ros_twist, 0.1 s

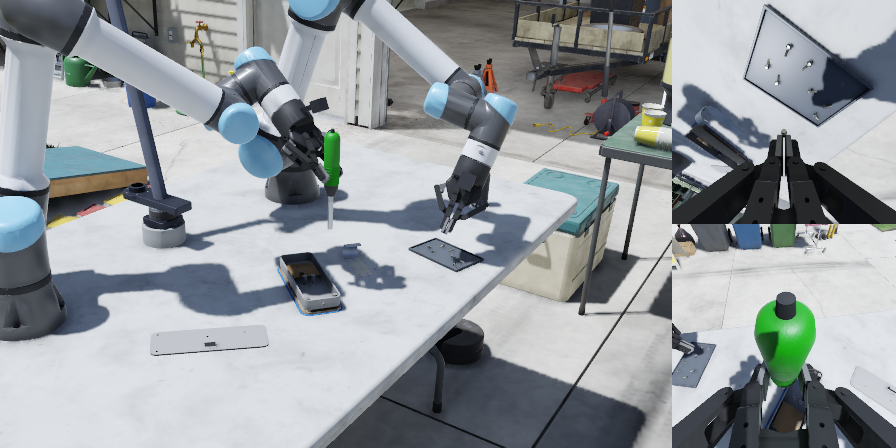R 435 42 260, 76 -11 -64, -14 -99 0, 31. L 590 299 96, -16 -42 -89, 93 24 -28, 1. Camera 1243 -1134 758, -51 76 -40, 83 56 2

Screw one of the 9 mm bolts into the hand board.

right_twist: {linear: {x: -0.001, y: 0.001, z: 0.000}, angular: {x: 0.00, y: 0.00, z: 0.00}}
right_gripper: {position: 0.022}
left_twist: {linear: {x: -0.027, y: -0.026, z: 0.026}, angular: {x: -0.01, y: 0.23, z: 0.63}}
left_gripper: {position: 0.000}
